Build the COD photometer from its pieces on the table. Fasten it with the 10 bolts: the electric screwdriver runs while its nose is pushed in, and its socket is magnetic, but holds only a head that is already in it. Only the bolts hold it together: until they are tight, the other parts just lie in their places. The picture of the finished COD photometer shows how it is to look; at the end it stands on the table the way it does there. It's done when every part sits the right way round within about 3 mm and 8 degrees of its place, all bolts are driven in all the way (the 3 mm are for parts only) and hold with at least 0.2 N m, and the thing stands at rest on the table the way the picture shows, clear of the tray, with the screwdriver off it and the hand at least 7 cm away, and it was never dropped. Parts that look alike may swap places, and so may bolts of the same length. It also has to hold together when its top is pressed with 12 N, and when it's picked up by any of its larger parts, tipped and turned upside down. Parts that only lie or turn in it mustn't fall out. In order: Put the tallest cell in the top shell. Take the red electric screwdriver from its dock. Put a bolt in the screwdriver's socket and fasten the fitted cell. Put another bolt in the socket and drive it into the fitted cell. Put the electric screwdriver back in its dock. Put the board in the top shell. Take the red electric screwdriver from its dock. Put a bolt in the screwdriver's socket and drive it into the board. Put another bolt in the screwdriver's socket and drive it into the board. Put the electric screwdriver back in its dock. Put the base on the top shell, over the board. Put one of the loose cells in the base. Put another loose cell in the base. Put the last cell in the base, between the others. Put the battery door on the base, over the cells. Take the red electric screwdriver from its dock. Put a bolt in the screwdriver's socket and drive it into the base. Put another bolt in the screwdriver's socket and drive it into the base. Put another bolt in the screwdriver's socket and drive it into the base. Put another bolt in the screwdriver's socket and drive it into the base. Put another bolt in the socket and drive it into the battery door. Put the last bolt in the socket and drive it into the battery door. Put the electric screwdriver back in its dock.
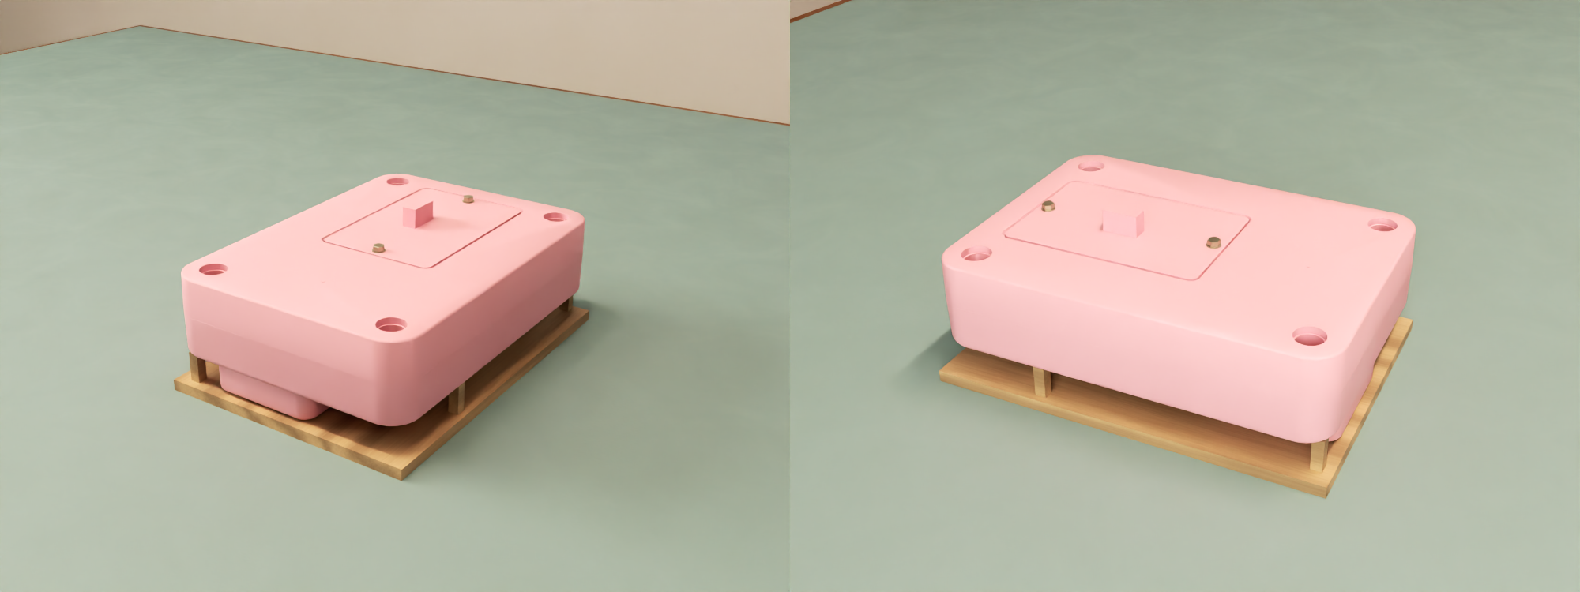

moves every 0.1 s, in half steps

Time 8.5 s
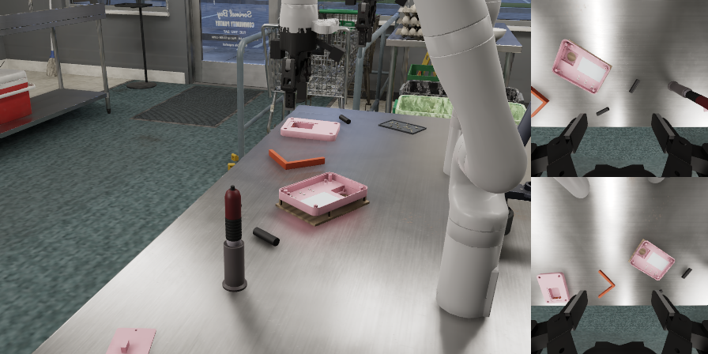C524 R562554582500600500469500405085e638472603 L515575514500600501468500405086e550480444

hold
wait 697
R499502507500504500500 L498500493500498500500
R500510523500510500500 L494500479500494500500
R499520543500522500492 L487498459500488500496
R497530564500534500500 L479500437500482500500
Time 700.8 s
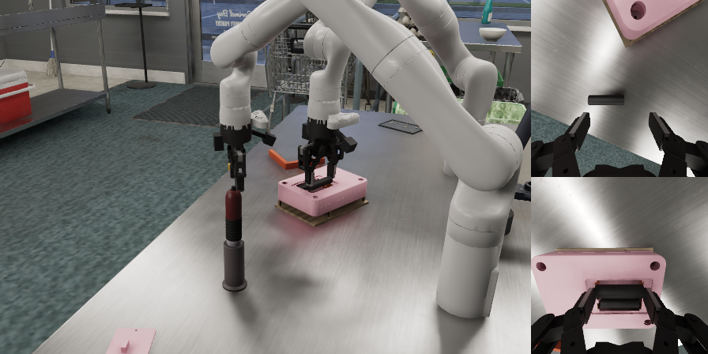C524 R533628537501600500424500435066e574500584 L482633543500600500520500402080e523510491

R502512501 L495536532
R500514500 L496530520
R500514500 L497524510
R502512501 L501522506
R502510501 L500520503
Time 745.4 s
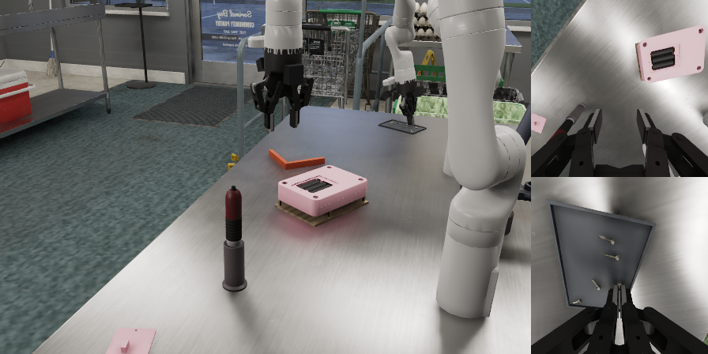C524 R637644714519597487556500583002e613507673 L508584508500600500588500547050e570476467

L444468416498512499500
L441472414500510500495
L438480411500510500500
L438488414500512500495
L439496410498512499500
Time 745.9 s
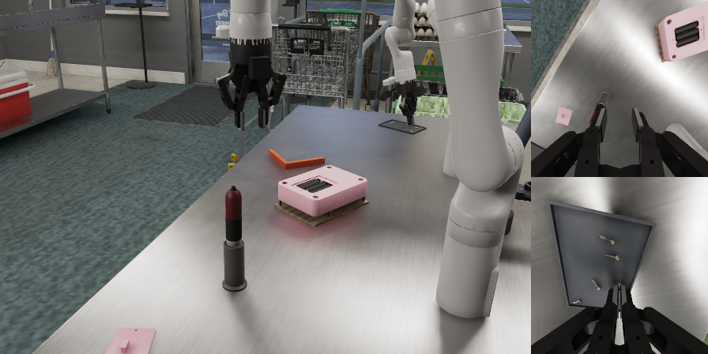C524 R637644714519597487556500583002e613507673 L491576483500600500593500536037e564477463

L439498410498510499495e460510499
L438504411500510500500
L438510411500512500494
L439516410499512502500
L441524411499512502495
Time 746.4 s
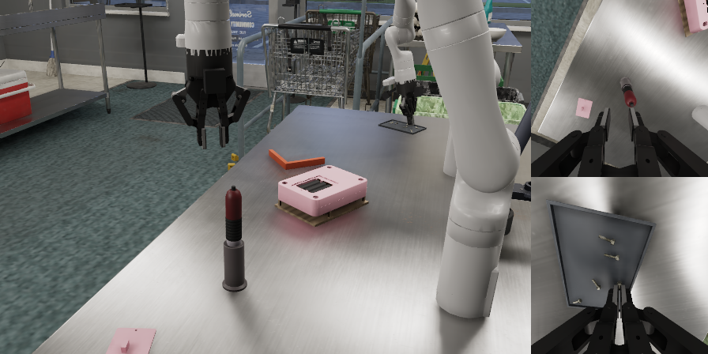C524 R637644714519597487556500583002e613507673 L475577460500600500597500526027e552481460

L441530414500510500500
L443538415500510500500
L446544418500512500500
L447550419499512502500e438534475
L449556423499512502500
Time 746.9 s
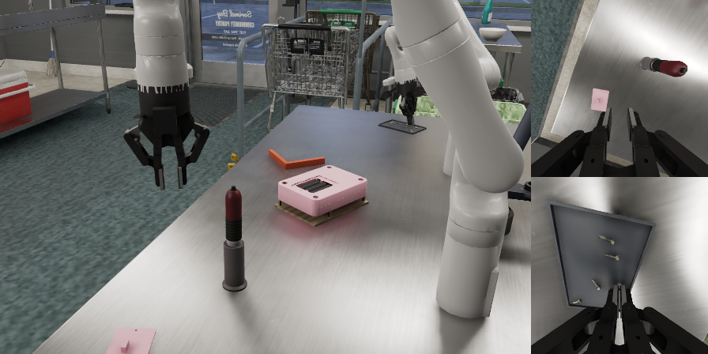C524 R637644714519597487556500583002e613507673 L462586439501600500599499516023e534488454

L451562427499512502500
L453568431502512501500
L458576440502512501500
L461582443499512502500
L465586448499512502500
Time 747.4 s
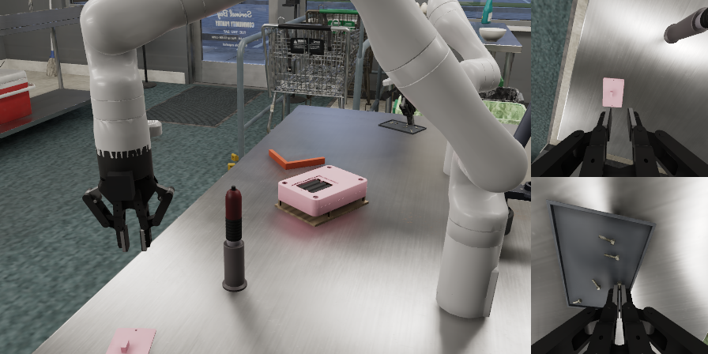C524 R637644714519597487556500583002e613507673 L449606420500600499600500504023e518500444

L471584459500510500500e454548478
L480578468500508500500
L485558483500506503500
L492540488
L495516493499502502500
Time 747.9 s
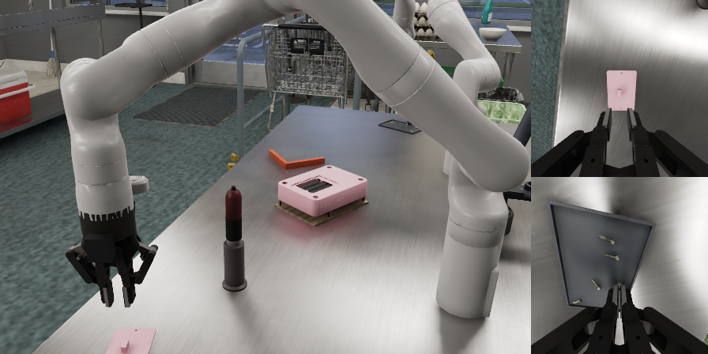C524 R637644714519597487556500583002e613507673 L443624412500600500600500497023e509510439

hold
hold
hold
hold
hold
L500500500
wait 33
L500504500
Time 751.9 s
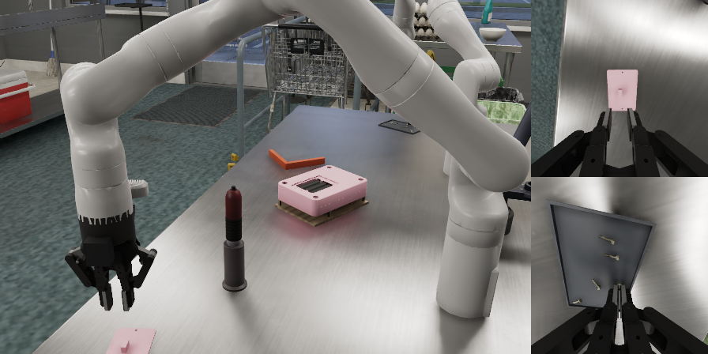C524 R637644714519597487556500583002e613507673 L443625412500600499600500497023e509511439

L502520501
L503540503
L503556503501500498500
L502558501
L502554501
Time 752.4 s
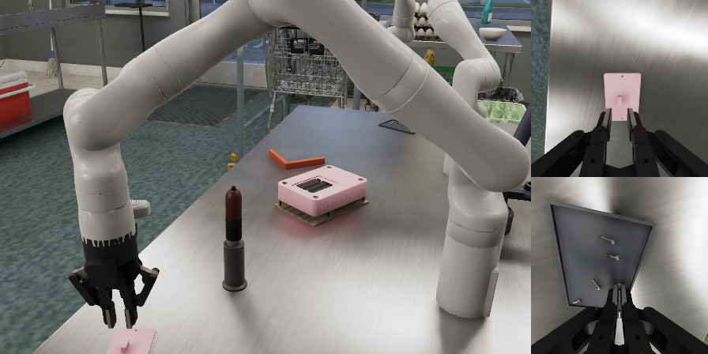C524 R637644714519597487556500583002e613507673 L444635413501600500600499497023e505515439

L500542503
L502528501
L500524500
L500522500500498500500
L500520500
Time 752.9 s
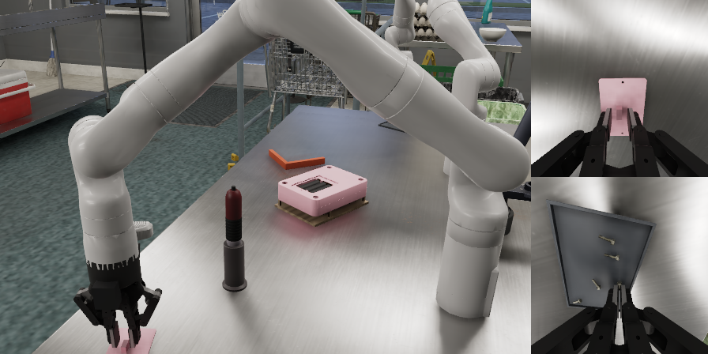C524 R637644714519597487556500583002e613507673 L444643413501600500600499497023e503519438

hold
L500502500
L500500500500500500478e499500507
hold
hold
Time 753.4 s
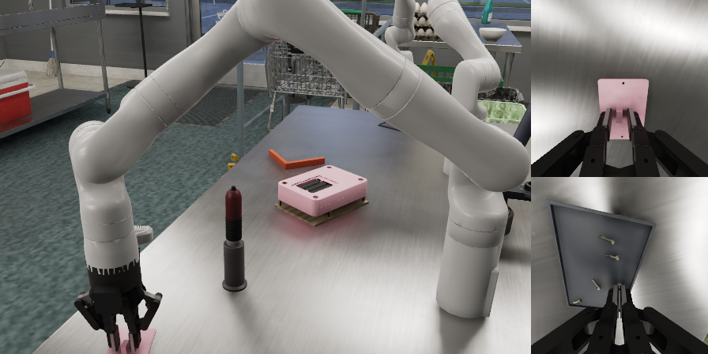C524 R637644714519597487556500583002e613507673 L444645413501600500600499498023e502519439

hold
hold
hold
hold
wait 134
L500496500
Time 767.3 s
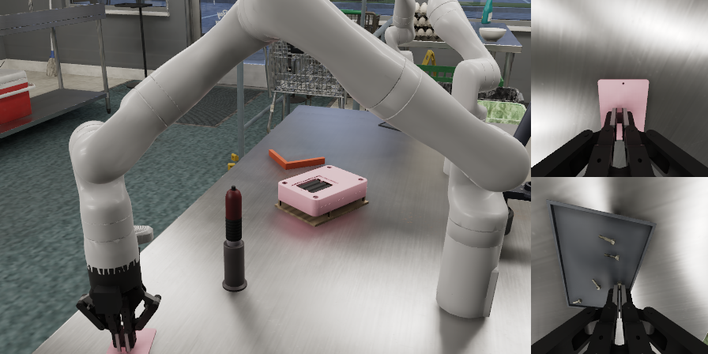C524 R637644714519597487556500583002e613507673 L444645413501600500600499497007e502519439

L500482500
L500466500
L498450499
L502448504
L502456520500494500500
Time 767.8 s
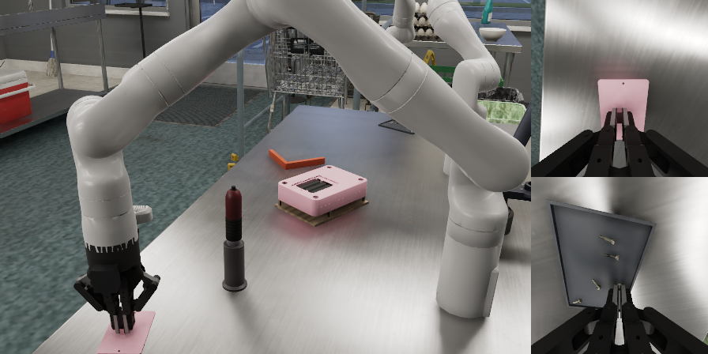C524 R637644714519597487556500583002e613507673 L444634413501600500600499498007e505515439

L502468542500484500500
R501502498 L506484569500474497500
L509490587498468499500
L510494598498464499500e511490578
L512494600498462499500
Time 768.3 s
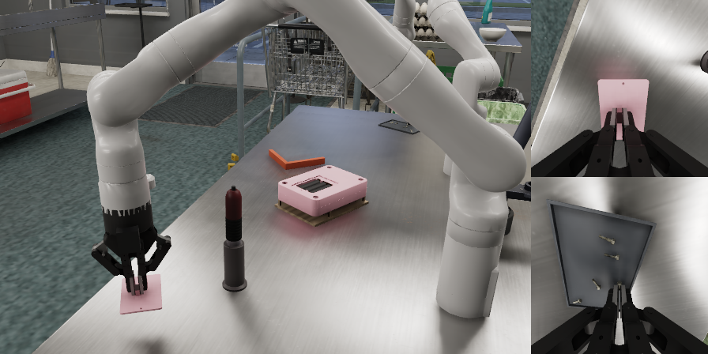C524 R637644714519597487556500583002e613507673 L446631434501600499597499525007e509511452

L512492597498462499500
L515494597498462499500
L517494593498464499500
L520494593498464499500
L524494591498462499500e526498567
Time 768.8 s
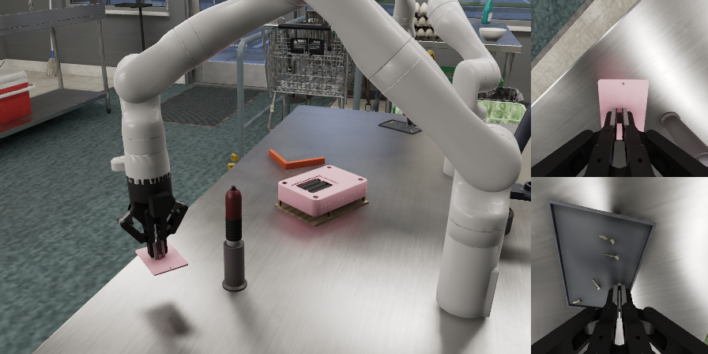C524 R637644714519597487556500583002e613507673 L451629459503600499583498556007e514509470

L527494591498462499500
L529494588498464499500
L532494585498464499500
L536494583498462499500
L540492581498462499500e541498561
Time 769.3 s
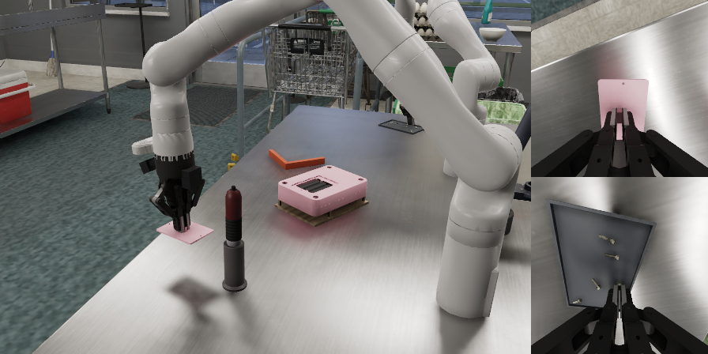C524 R637644714519597487556500583002e613507673 L459627481504600499559498581007e522508486

L544492579498464499500
L545494578496464499500
L549494573496462499500
L553494571498462499500
L557492566498462499500
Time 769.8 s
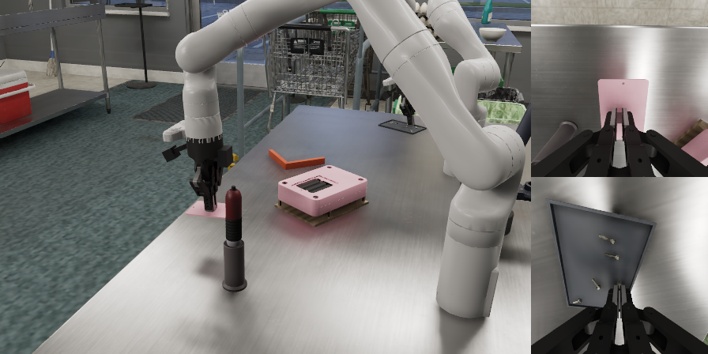C524 R637644714520597487556500583002e613507673 L471626499505600498531500595007e534506499

L561492565498462499500
L567494564496464499500
L569494558496464499500e564494542
L573494559496464499500
L574494558497462500500
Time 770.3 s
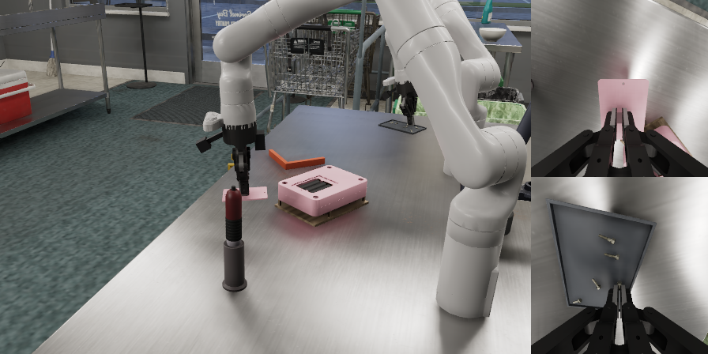C524 R637644714520597487556500583002e613507673 L490624517506600498494503600007e550504509

L580494554498462499500
L581494550497462497500
L582494548496464499500
L585494548496464499500e576496523
L589494546496462499500
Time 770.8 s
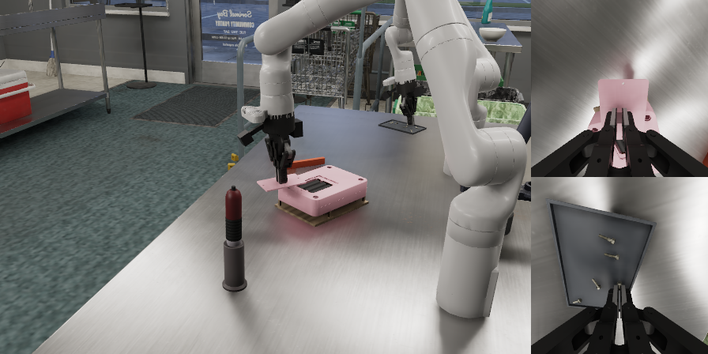C524 R637644714520597487556500583002e613507673 L512622530507600497460505591007e569502515

L589494546496462499500
L586494544496466499500
L577496539498470499500
L555504527498478499500
L533510516498486499500
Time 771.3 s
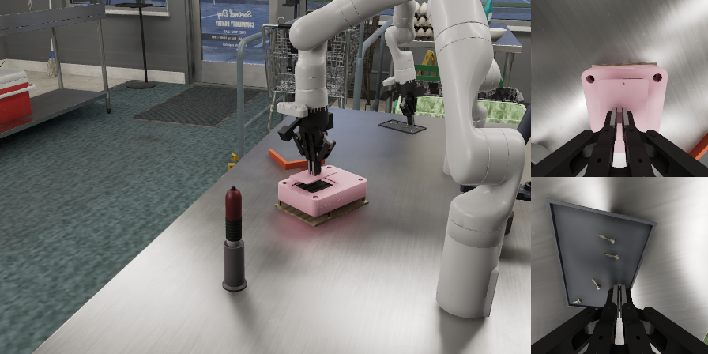C524 R637644714520597487556500583002e613507673 L530621539508600497438507578007e586501517

L515520507498492499500
L506524502e504514514
hold
L500504500
hold
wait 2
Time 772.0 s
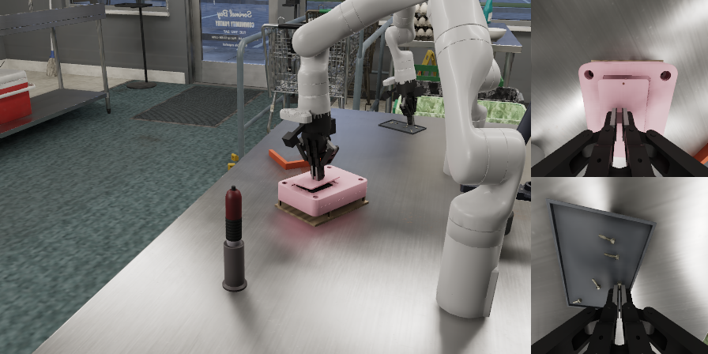C524 R637644714520597487556500583002e613507673 L532625540509600497435508576007e588504520

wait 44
L499504502
L499506502
L499508502
L499506502
L498508499
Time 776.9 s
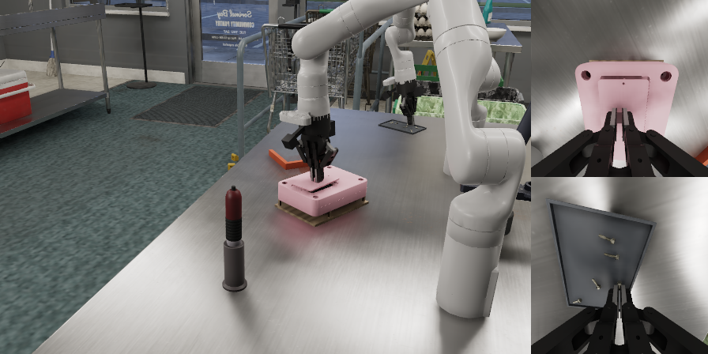C524 R637644714520597487556500583002e613507673 L532627541509600497436508576007e587505521

L498506499
L500504500
L499502504
L498502506
L496500505
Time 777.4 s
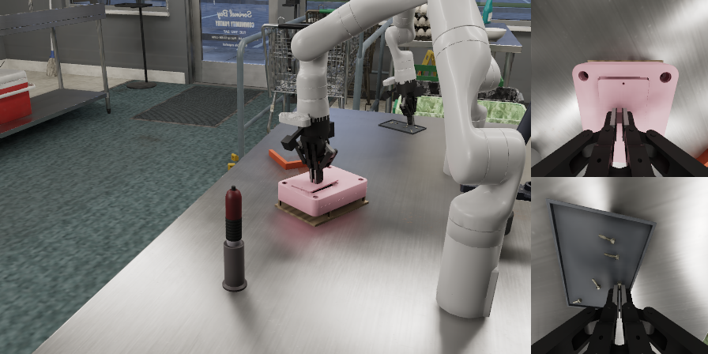C524 R637644714520597487556500583002e613507673 L531628541509600497435508576007e587505522

L495500503
L492500501502500501500
L490500500
L488502498
L490502500503500503500
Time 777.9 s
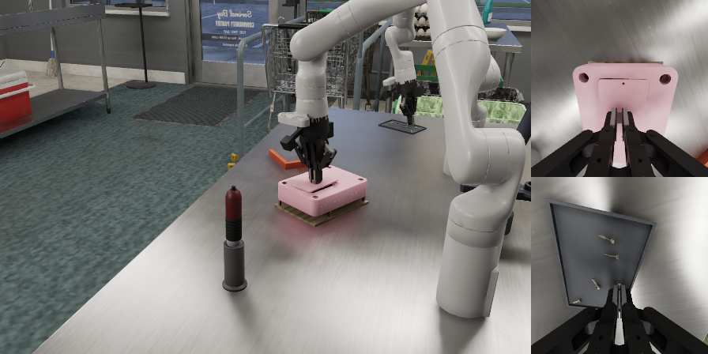C524 R637644714519597487556500583002e613507673 L531628541509600497435508576007e586505521

L490504500505500507500
L492506501502500510500
L492506501502500510500
L492506501502500510500
L492506501504498508500
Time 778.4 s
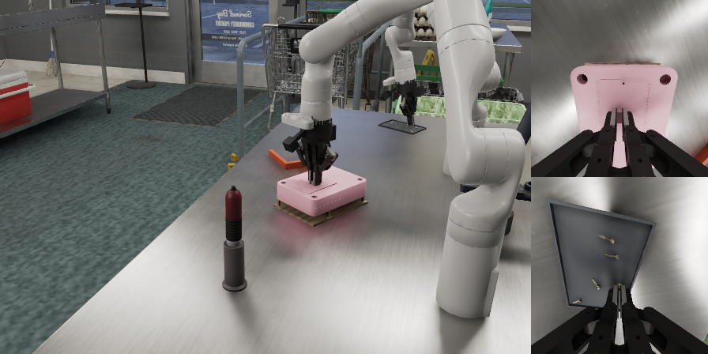C524 R637644714520597487556500583002e613507673 L531629541502600499435502576007e590504520

L497504500502498507500
L497504500502500504500
L498504499
L500502500
L501502498500500500500
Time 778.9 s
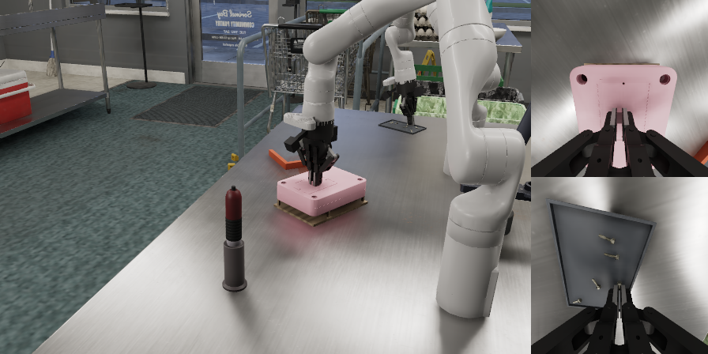C524 R637644714520597487556500583002e613507673 L531629541500600501435500576007e591503520

hold
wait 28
L500496500
L500492500500500497500
L502486501498498493500
L503486500498498490500
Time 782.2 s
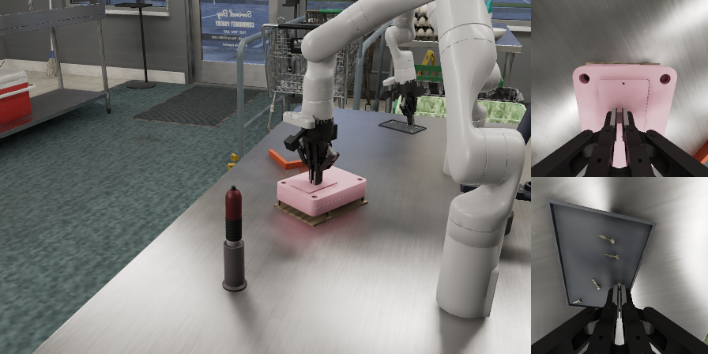C524 R637644714520597487556500583002e613507673 L531628540502600500435502576007e590503519

L503486503496500489500
L502490501496500489500
L502494501
hold
hold
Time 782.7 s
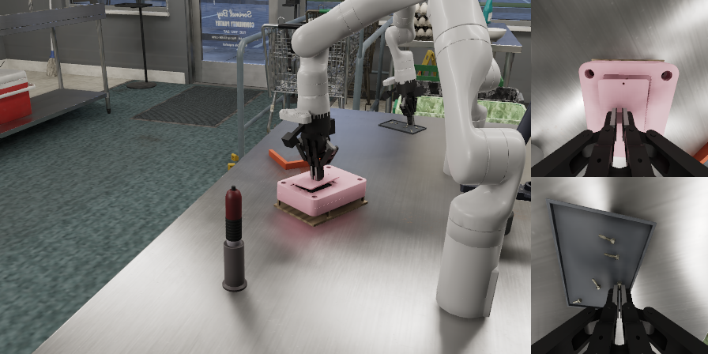C524 R637644714520597487556500583002e613507673 L532625540509600497435508576007e587503520

hold
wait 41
L497502500500502500500
L496506502
L497508500
L500508500
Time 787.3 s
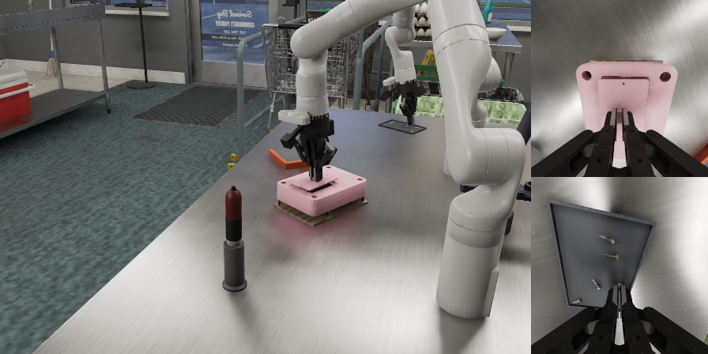C524 R637644714520597487556500583002e613507673 L531626541509600497436508576007e586504520

L500506500
L502506501
L500504503
L497504503
L496500505
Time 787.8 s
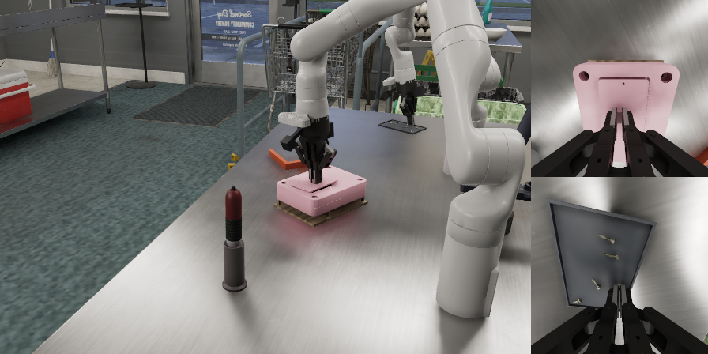C524 R637644714520597487556500583002e613507673 L531628541509600498436508576007e586505521

L496500505
L495500503
L492500501
L490500500
hold
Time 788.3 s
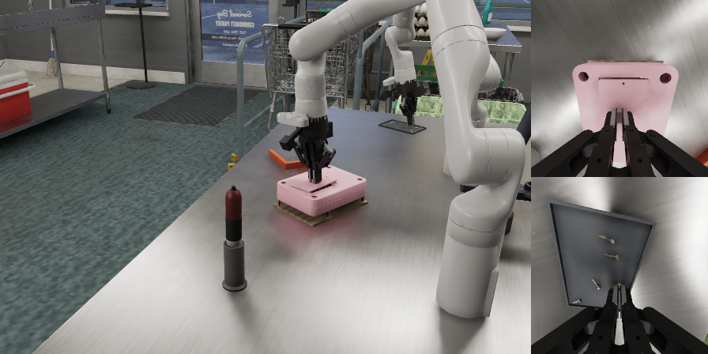C524 R637644714520597487556500583002e613507673 L530628541509600497436508576007e585505521

L492502501502500504500
L492504501504500508500
L493506499504500511500
L492506501504500511500
L492506501504500508500
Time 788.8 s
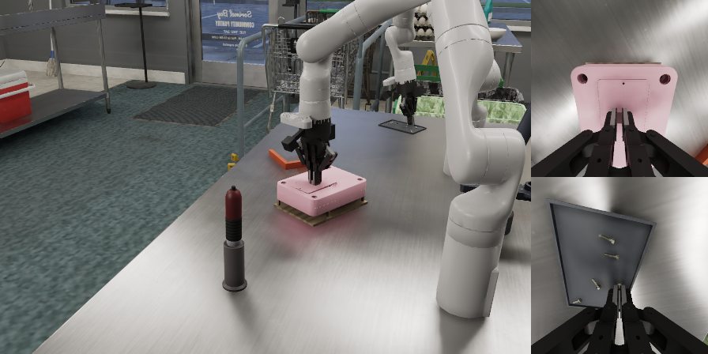C524 R637644714520597487556500583002e613507673 L530628541504600499436503576007e588504520

L492506501502500507500
L497506500502498507500
L497506500e515504504
L500504500
L500504500500500500500
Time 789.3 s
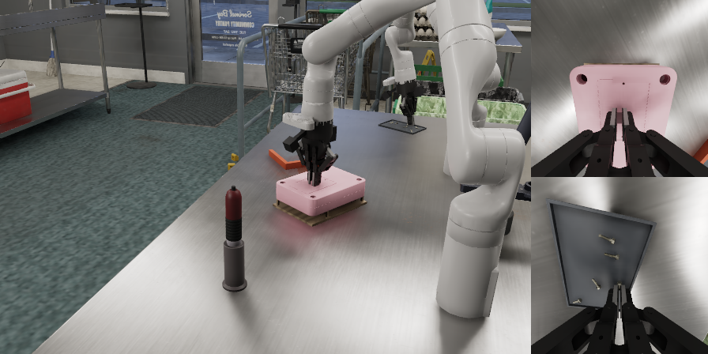C524 R637644714520597487556500583002e613507673 L530629541500600501435499576007e591504520

hold
hold
hold
hold
hold
hold
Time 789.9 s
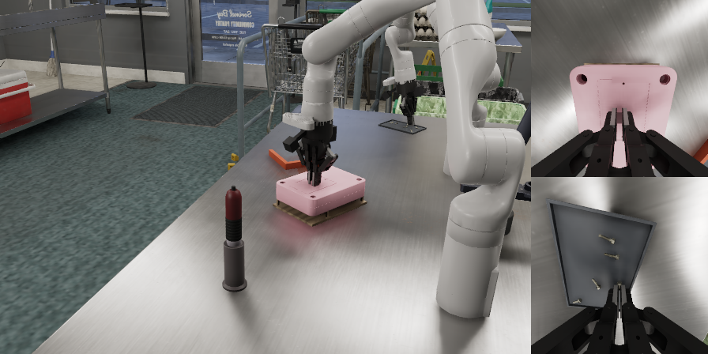C524 R637644714520597487556500583002e613507673 L530629541500600501436500576007e591504520

hold
hold
hold
hold
hold
